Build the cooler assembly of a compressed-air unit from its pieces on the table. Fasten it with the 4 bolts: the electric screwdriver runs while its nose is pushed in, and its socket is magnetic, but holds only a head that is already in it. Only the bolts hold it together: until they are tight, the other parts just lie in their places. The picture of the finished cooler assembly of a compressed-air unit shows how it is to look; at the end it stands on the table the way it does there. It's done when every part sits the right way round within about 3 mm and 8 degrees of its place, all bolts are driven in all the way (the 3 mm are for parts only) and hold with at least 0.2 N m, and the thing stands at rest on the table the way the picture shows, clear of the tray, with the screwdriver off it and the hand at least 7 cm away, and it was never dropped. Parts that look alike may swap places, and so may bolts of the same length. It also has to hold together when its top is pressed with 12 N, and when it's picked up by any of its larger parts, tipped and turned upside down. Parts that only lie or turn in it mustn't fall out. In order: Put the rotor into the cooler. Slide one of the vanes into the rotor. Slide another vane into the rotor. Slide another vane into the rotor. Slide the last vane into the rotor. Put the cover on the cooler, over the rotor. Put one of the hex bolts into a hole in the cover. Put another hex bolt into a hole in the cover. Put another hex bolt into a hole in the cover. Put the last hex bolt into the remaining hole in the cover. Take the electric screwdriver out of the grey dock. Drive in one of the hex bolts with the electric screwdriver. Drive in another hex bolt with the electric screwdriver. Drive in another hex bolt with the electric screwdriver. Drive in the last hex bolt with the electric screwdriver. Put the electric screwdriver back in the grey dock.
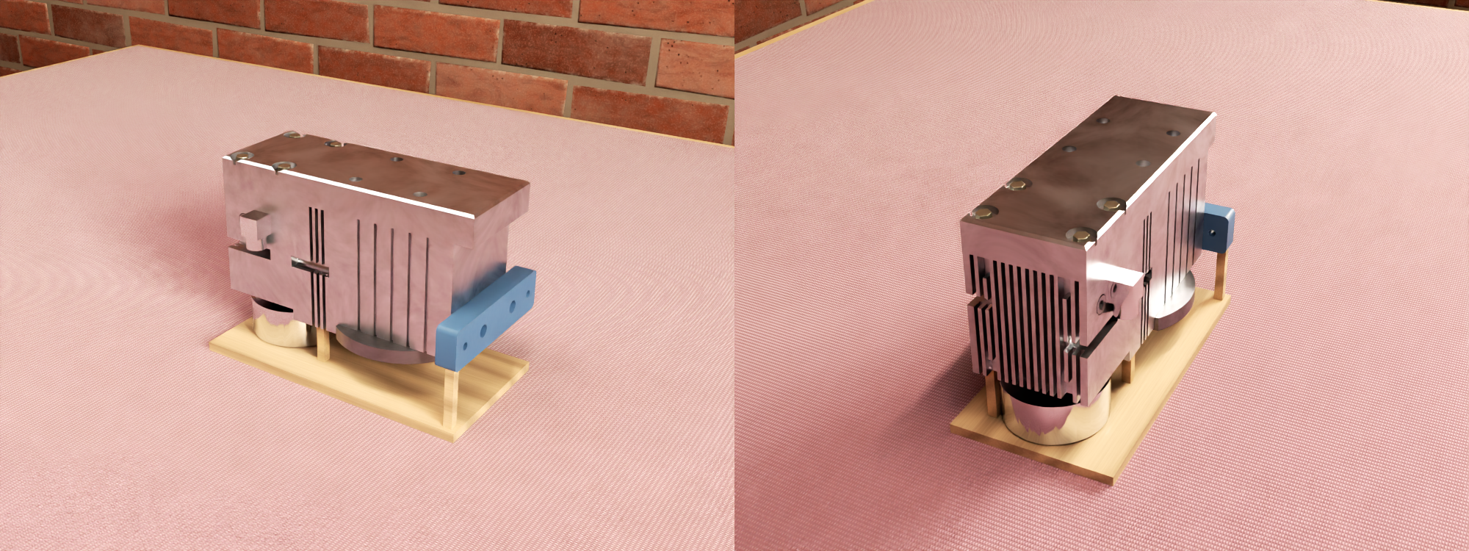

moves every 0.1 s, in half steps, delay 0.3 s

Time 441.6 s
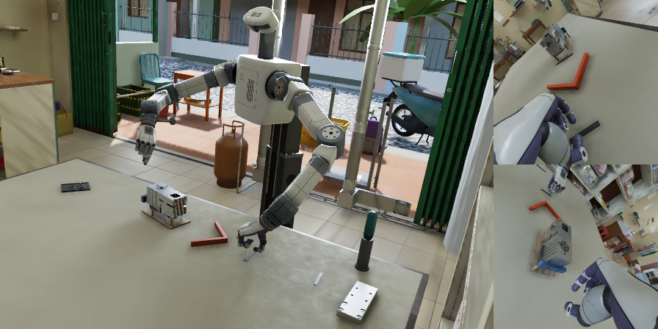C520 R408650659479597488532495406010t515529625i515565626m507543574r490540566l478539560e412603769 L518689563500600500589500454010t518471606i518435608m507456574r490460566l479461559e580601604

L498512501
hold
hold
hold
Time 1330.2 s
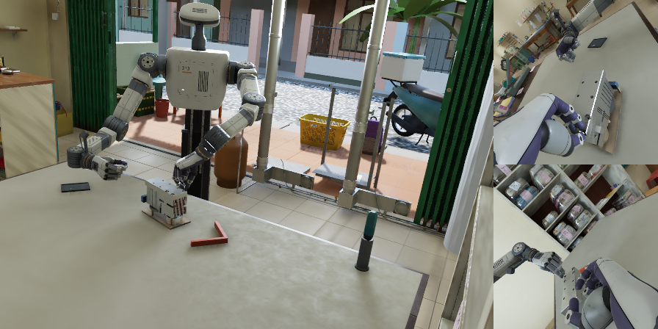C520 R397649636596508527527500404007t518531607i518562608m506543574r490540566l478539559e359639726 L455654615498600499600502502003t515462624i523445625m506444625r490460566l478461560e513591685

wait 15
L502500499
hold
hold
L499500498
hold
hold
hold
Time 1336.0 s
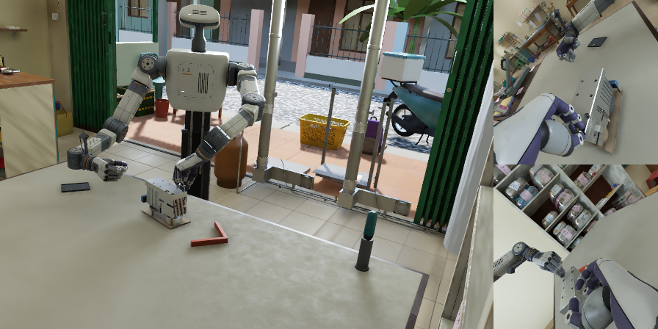C520 R397650636596508527527500404007t518531607i518562608m506543574r490540566l478539559e358641726 L455656614498600499600502502003t515462624i523445625m506444625r490460566l478461560e513592684

hold
hold
hold
hold
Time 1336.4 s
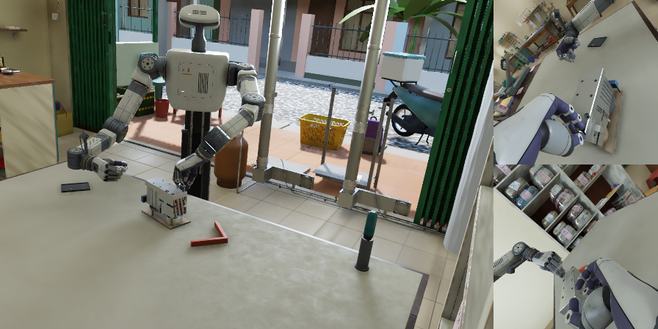C520 R397650636596508527527500404007t518531607i518562608m506543574r490540566l478539559e358641726 L455656614498600499600502502003t515462624i523445625m506444625r490460566l478461560e513592684

hold
hold
hold
hold
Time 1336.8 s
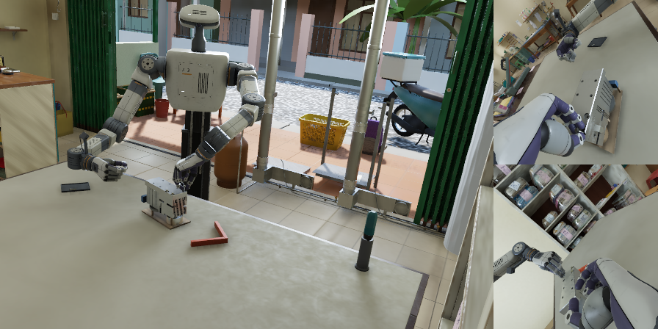C520 R397650636596508527527500404007t518531607i518562608m506543574r490540566l478539559e358641726 L455656614498600499600502502003t515462624i523445625m506444625r490460566l478461560e513592684

hold
hold
hold
hold
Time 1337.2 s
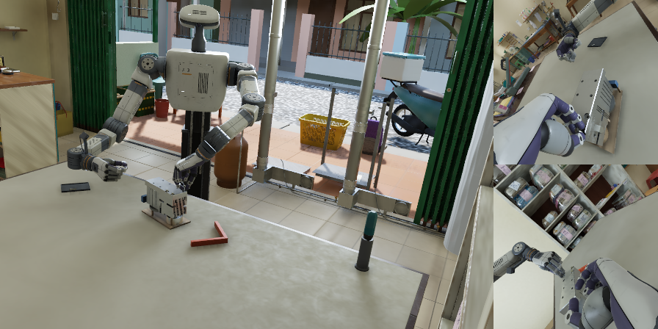C520 R397650636596508527527500404007t518531607i518562608m506543574r490540566l478539559e358641726 L455656614498600499600502502003t515462624i523445625m506444625r490460566l478461560e513592684

hold
hold
hold
hold
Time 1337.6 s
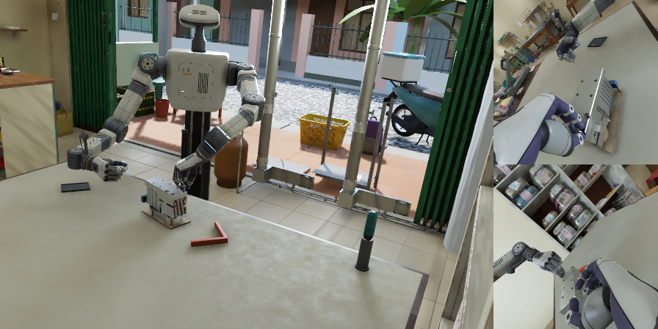C520 R397650636596508527527500404007t518531607i518562608m506543574r490540566l478539559e358641726 L455656614498600499600502502003t515462624i523445625m506444625r490460566l478461560e513592684

hold
L500502500
L500504500
L500506500
L500506500
hold
L500502500t500501500i500498500m500498500
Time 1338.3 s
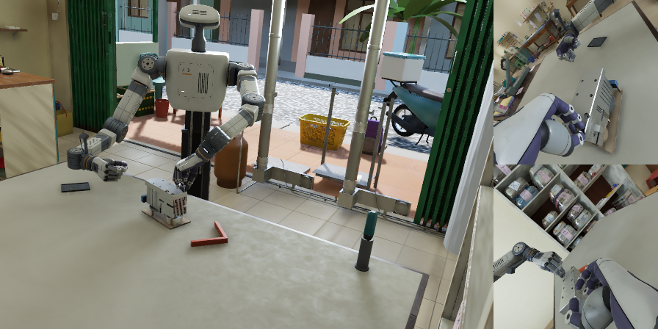C520 R397650636596508527527500404007t518531607i518562608m506543574r490540566l478539559e358641726 L455656614498600499600502502003t515462624i523445625m506444625r490460566l478461560e512592684

Lt500506500i500493500m500493500
hold
Lm500496500
hold
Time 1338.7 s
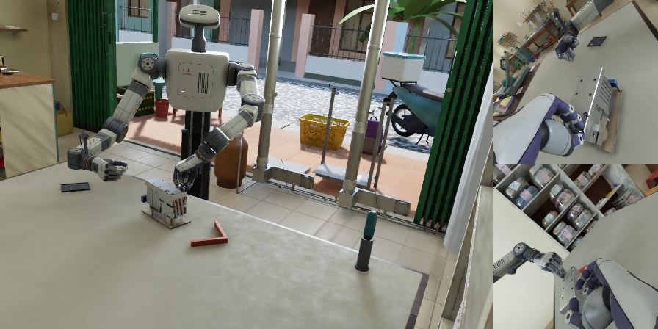C520 R397650636596508527527500404007t518531607i518562608m506543574r490540566l478539559e358641726 L455657614498600499600502502003t515462624i523444625m506444625r490460566l478461560e512592684

hold
hold
L500492500
L500480500
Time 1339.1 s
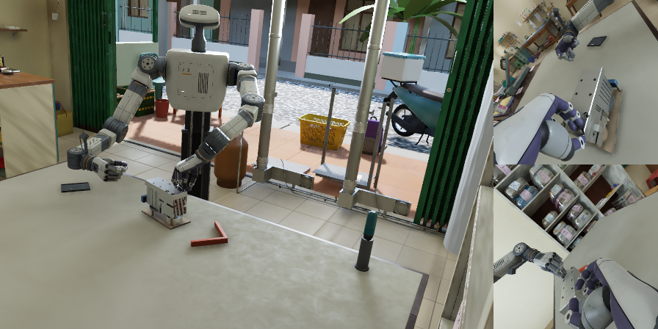C520 R397650636596508527527500404007t518531607i518562608m506543574r490540566l478539559e358641726 L455657614498600499600502502015t515468624i523438625m506438625r490460566l478461560e512592684

L500458500
L502438501
L502444501
hold
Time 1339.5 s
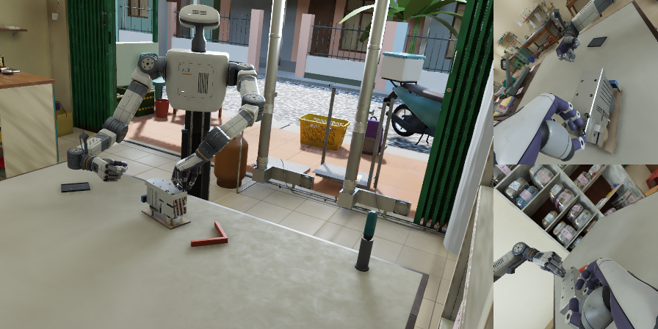C520 R397650636596508527527500404007t518531607i518562608m506543574r490540566l478539559e358641726 L455654615498600499600502502015t515468624i523438625m506438625r490460566l478461560e514590684

L498494501
hold
hold
L500500500
